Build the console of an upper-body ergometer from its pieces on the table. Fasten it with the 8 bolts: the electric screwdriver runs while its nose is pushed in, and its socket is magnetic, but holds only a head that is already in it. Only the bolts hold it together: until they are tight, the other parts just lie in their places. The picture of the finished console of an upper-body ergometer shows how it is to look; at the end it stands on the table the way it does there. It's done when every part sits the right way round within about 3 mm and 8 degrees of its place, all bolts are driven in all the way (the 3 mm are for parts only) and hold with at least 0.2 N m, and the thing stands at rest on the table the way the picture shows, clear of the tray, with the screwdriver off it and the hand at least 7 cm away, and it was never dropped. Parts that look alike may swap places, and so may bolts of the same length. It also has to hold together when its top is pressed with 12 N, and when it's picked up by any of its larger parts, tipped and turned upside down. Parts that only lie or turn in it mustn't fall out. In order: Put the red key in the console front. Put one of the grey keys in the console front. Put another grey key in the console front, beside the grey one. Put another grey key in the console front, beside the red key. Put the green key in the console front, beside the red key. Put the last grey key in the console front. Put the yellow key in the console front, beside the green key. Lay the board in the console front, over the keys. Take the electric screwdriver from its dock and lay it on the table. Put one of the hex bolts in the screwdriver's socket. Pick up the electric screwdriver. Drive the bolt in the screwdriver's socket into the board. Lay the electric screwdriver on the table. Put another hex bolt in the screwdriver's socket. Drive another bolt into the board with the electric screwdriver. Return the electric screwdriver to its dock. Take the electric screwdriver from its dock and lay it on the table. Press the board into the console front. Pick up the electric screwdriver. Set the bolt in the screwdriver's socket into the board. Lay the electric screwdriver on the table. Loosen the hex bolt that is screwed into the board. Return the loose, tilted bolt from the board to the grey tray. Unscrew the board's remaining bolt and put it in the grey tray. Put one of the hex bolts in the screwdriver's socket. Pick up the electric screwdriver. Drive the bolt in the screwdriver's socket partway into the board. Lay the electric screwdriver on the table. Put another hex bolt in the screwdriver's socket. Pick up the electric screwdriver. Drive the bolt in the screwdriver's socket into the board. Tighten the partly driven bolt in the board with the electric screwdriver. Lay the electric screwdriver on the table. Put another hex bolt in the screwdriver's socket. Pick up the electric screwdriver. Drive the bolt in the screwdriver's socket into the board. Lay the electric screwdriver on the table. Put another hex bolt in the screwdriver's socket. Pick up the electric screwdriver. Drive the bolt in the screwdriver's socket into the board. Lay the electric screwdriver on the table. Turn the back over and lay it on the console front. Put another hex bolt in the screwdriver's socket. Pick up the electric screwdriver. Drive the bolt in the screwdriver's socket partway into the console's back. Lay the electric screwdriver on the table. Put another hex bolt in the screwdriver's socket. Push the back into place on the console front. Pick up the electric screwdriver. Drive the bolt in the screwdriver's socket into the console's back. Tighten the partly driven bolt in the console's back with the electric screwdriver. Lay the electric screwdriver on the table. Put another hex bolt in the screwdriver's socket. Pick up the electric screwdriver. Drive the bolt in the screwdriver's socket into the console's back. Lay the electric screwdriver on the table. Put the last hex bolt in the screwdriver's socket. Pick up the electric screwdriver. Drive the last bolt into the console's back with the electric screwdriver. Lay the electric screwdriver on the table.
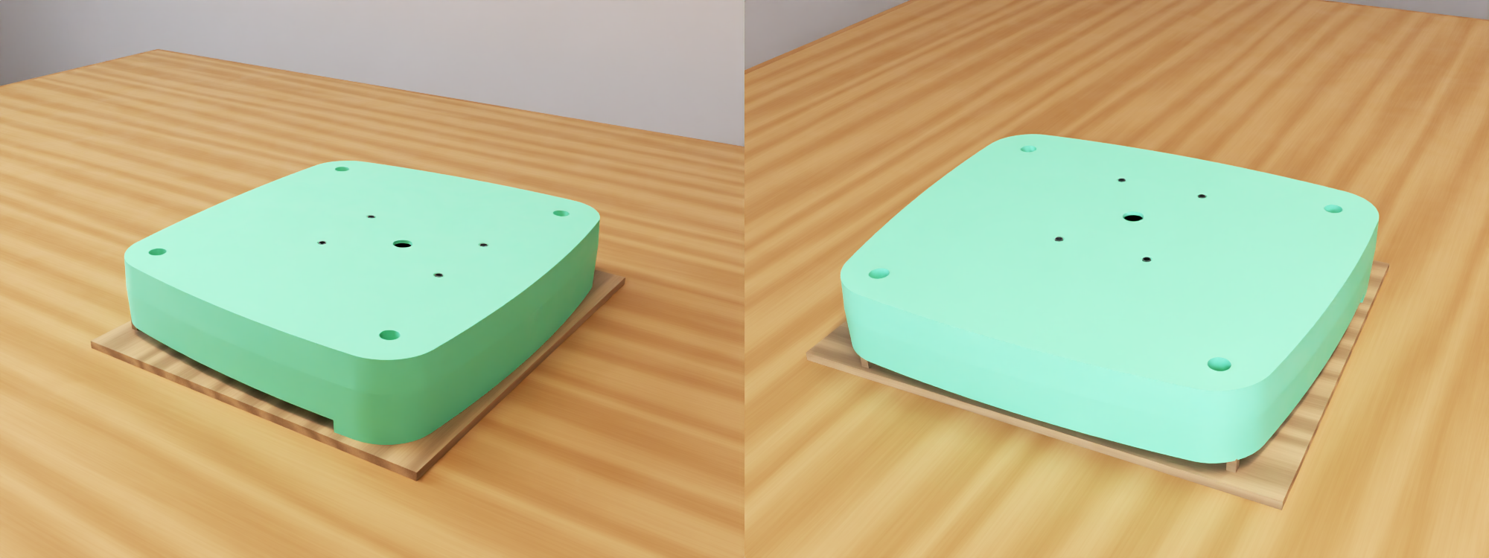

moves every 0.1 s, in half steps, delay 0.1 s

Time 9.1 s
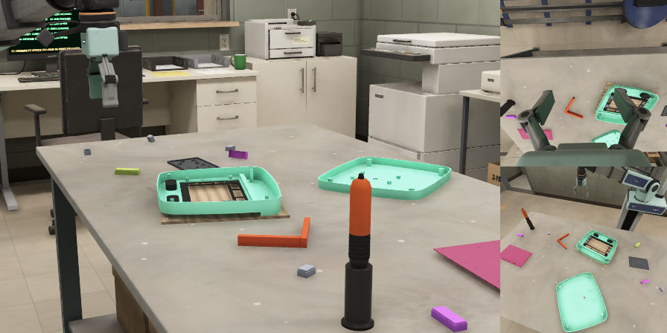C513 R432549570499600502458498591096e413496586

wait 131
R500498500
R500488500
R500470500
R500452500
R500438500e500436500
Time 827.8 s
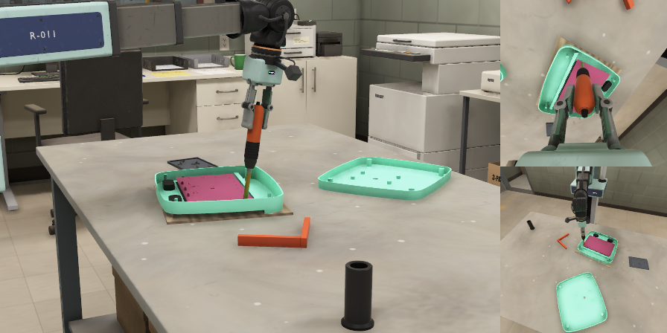C513 R501569633483598495429484431030e490512621

R505502502497500497500
hold
hold
hold
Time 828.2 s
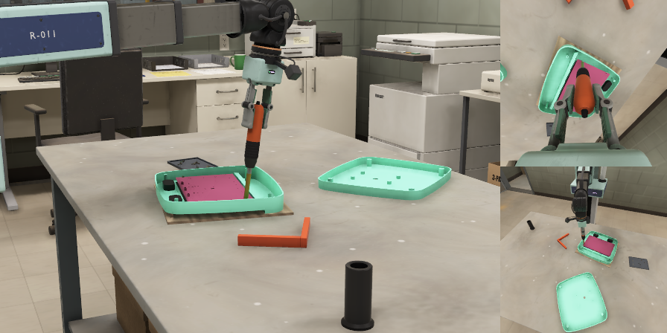C513 R501569633483598495429484432030e490512621

hold
hold
hold
hold
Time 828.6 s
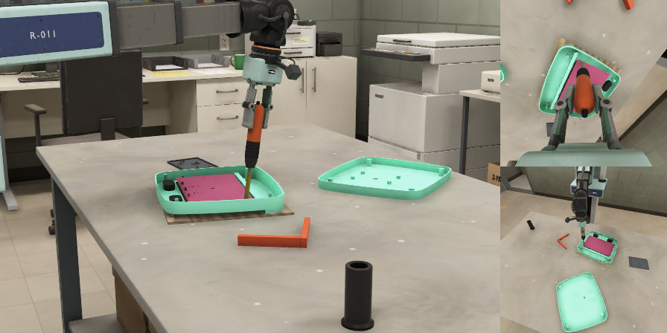C513 R502569633484599495429485432029e490511621

hold
hold
R504504500
hold
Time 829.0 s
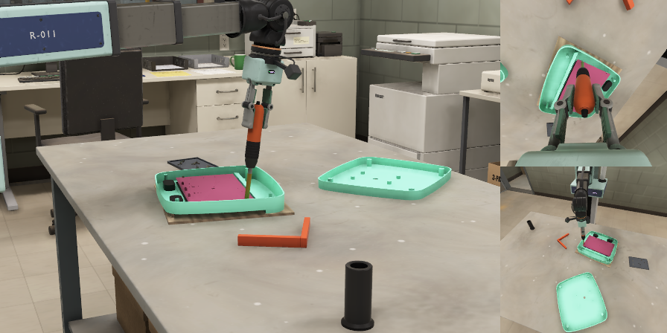C513 R502569633484599495429485432030e490511621

hold
hold
hold
hold
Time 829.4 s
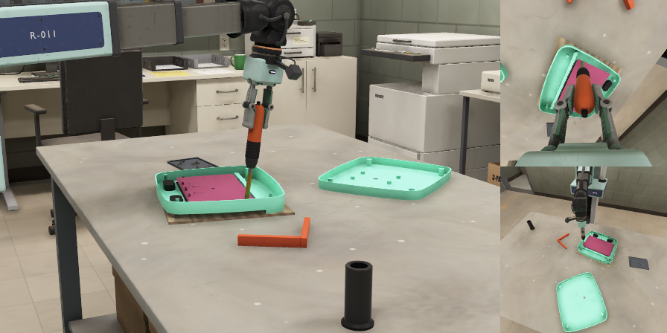C513 R502569633483598495429484432030e490511621

hold
hold
hold
R503506501
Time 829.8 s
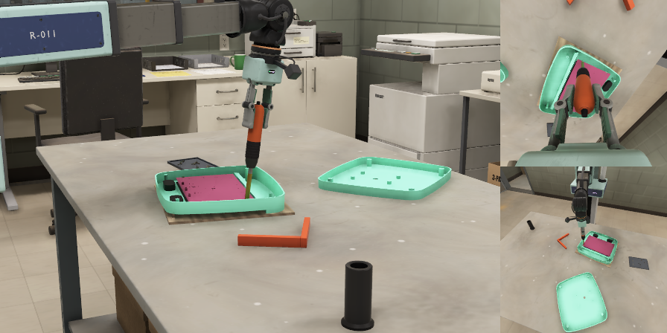C513 R502569633484599495429485432029e490511621

hold
R502504499
hold
R504506499
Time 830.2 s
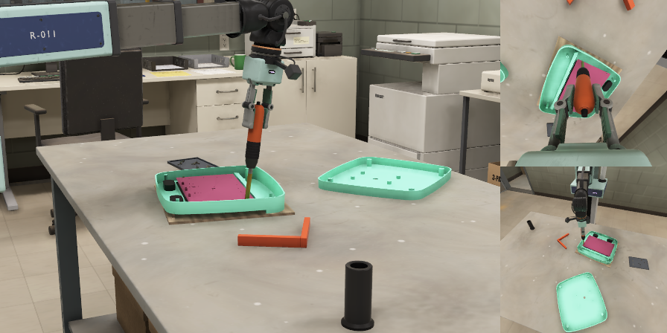C513 R502569633484599495429485432029e490511621

R504504500
R502504499
hold
hold
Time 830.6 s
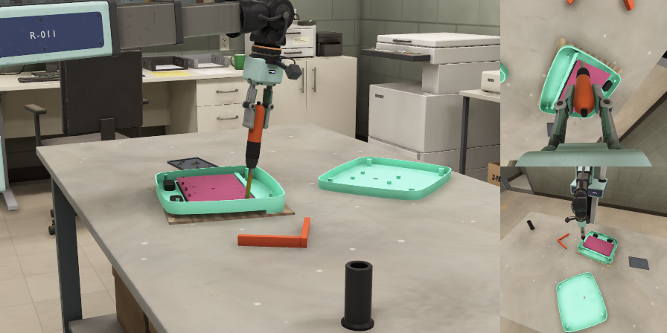C513 R502569633484599495429485432029e490511621

hold
hold
hold
hold
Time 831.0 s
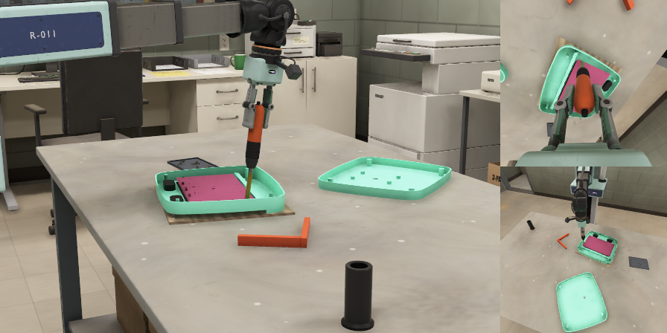C513 R502569633484599495429485432030e490511621

hold
hold
hold
hold
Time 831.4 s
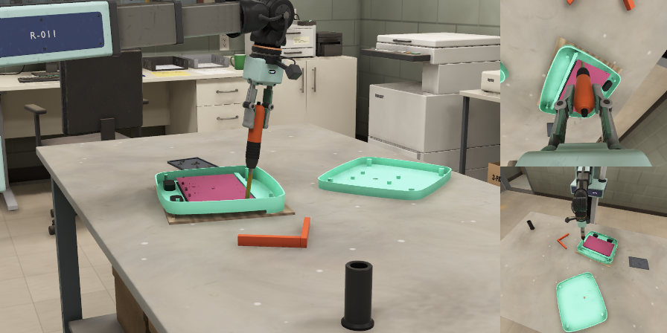C513 R502569633484599495429485432029e490511621

hold
hold
R503506501
hold
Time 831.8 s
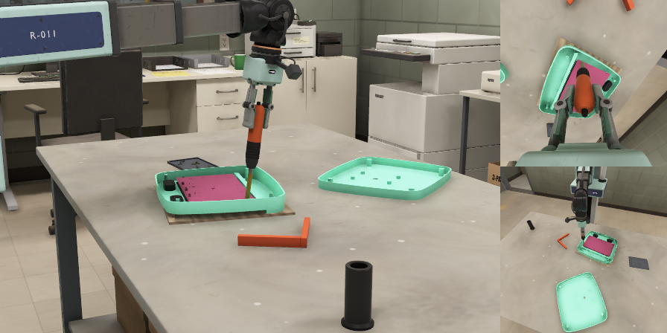C513 R502569633484599495429485432029e490511621

R502504499
R497500497500500496500
R493496492505500492500
R491498488512500491500
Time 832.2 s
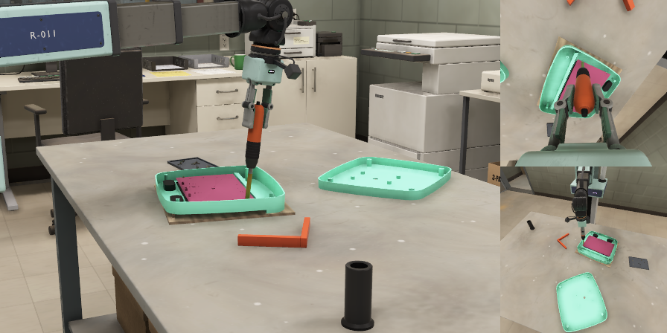C513 R501569632486599496428487431030e489511620

R492500486516500492500
R494500485516500492500
R493500488512500491500
R496500489510500492500
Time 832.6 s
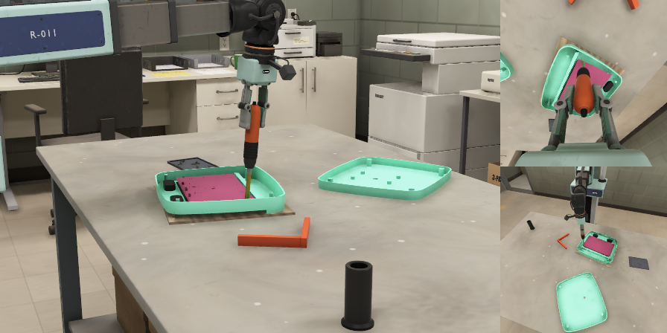C513 R500569630489599502428493431030e485511614

R494500490509502490500
R491500488506502489500
R489500489505500490500
R490502491504500488500
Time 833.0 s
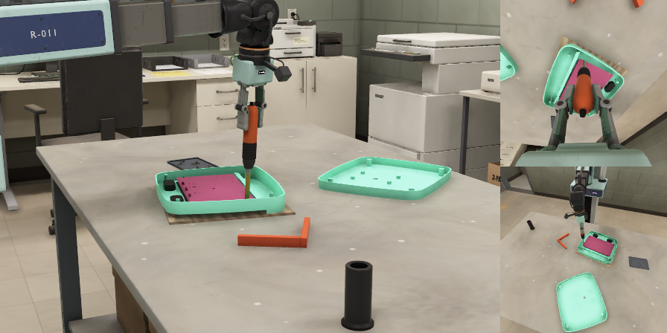C513 R499568629493599508427501431029e481510610

R488502492501500487500
R484502493500502485500
R483500496499502486500
R483500496
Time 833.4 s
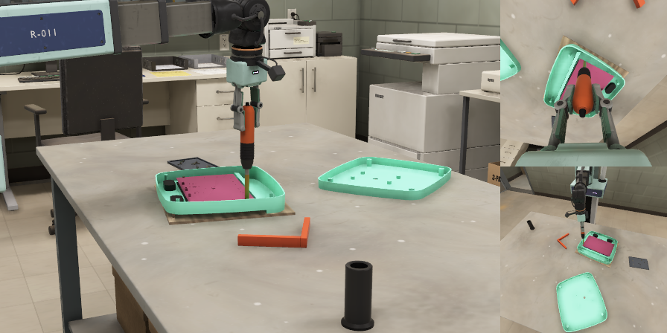C513 R497568628498600509428505431029e477510608

R485502500500500489500
R489500498
hold
hold
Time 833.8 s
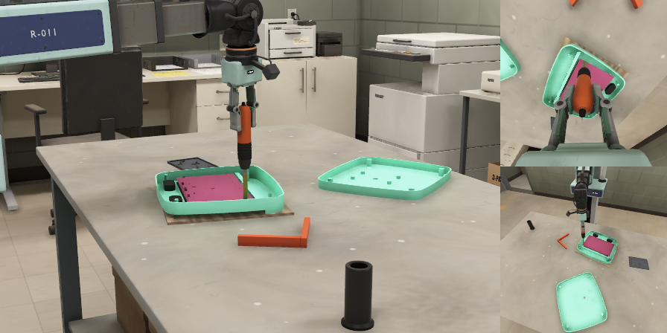C513 R495568628501600508428506431030e473510608

hold
hold
hold
hold
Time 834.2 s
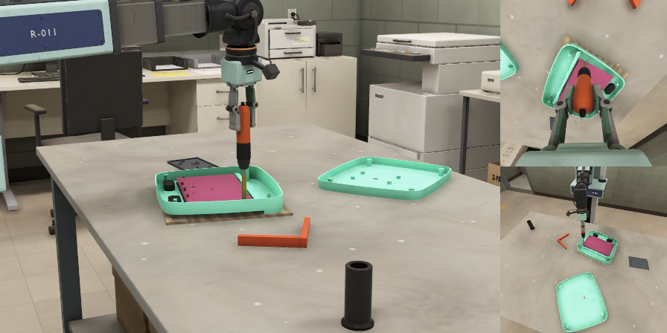C513 R495568628500600507428505431030e474510608

hold
hold
hold
hold
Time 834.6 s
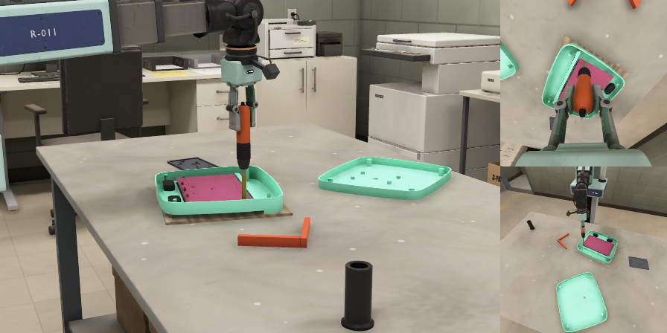C513 R495568628499600507428505431030e474510608

hold
hold
hold
hold
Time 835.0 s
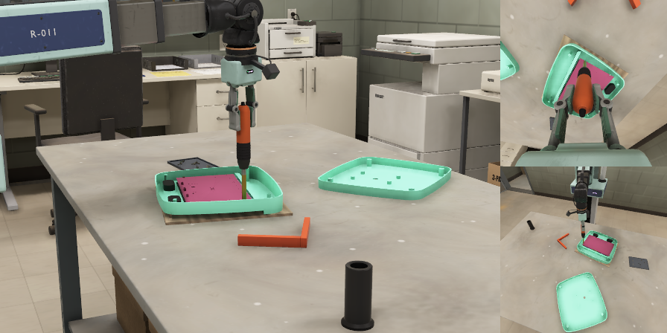C513 R495568628500600507428505431030e474510608

hold
hold
hold
hold
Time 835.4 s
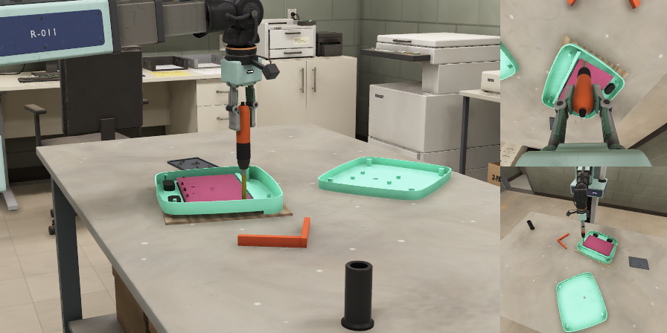C513 R495568628499600507428505431030e474510608

hold
hold
hold
hold
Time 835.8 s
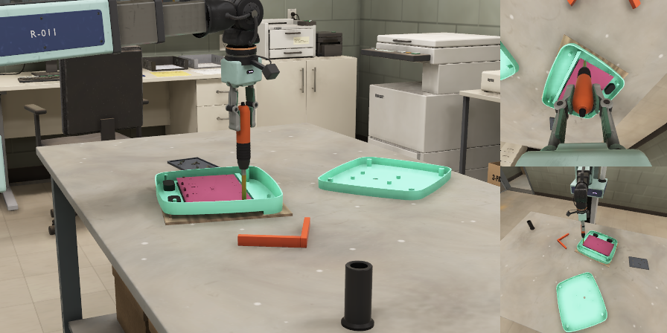C513 R495568628499600507428505431030e474510608

hold
hold
hold
hold
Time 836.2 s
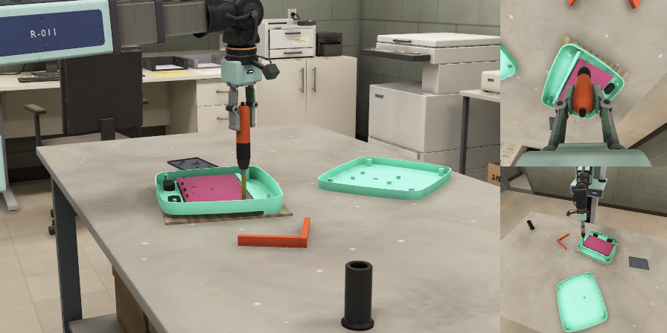C513 R495568628499600507428504431030e474510608

hold
hold
hold
hold
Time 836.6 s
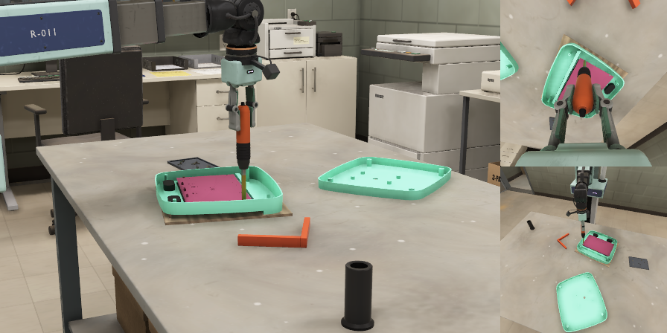C513 R495568628499600507428504431030e474510608

hold
hold
hold
hold
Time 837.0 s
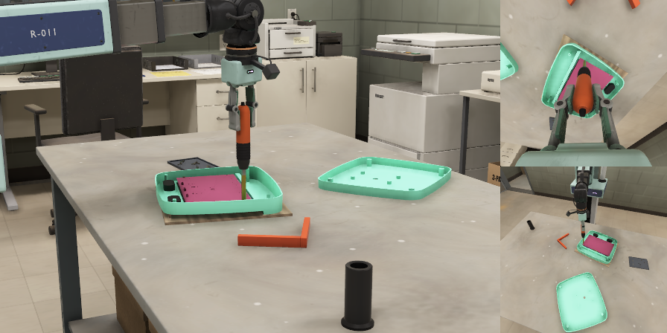C513 R495568627499600507428504431030e474510608

hold
R498502501
hold
hold
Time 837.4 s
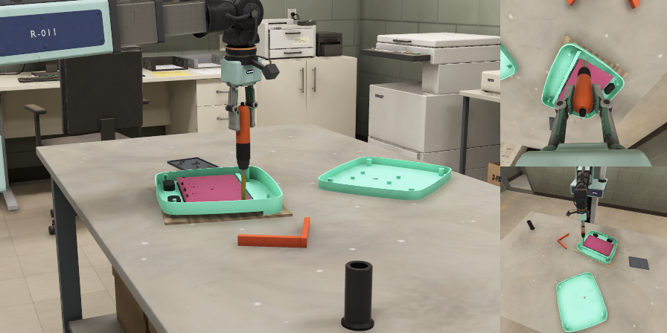C513 R495568628499600507428504431030e474510608

R499504498
R499508498
hold
R498508501
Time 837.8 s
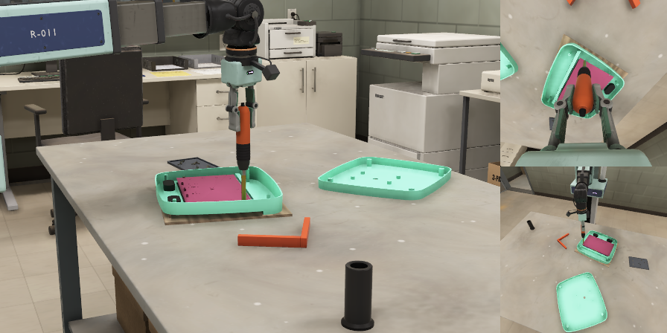C513 R495569627499600507428504431030e474511608

R498508501
R498508501
R498508501
hold
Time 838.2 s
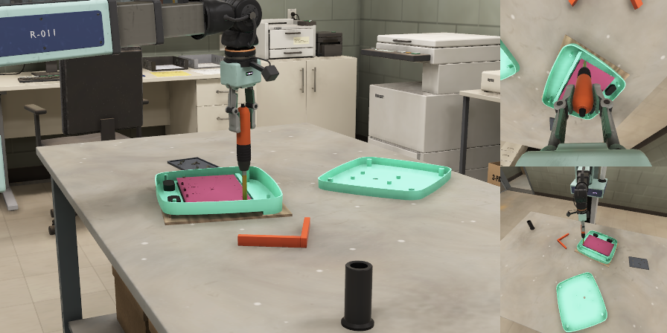C513 R495569627502600508428507431030e473511608

R501510504
R504510500
R506512498
R504510499
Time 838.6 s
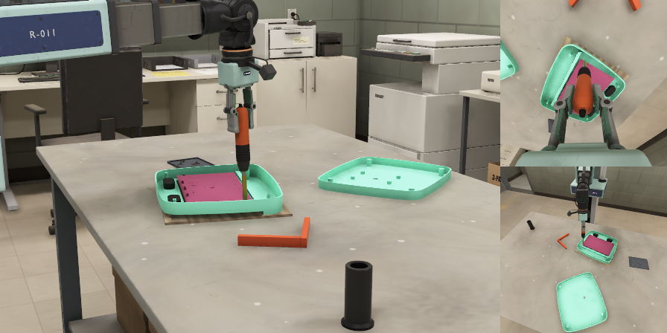C513 R494569628502600506429506430030e472511609

hold
hold
hold
hold
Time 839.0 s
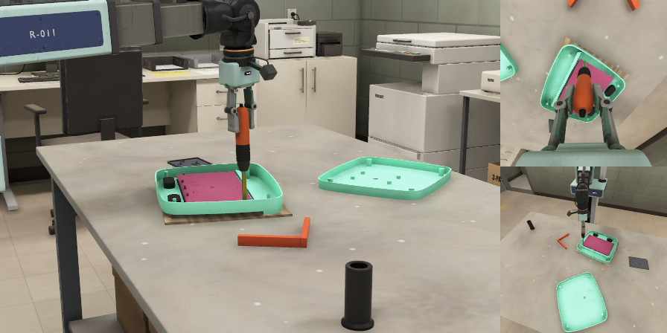C513 R494569628502600505428505431030e472511609

hold
hold
hold
hold
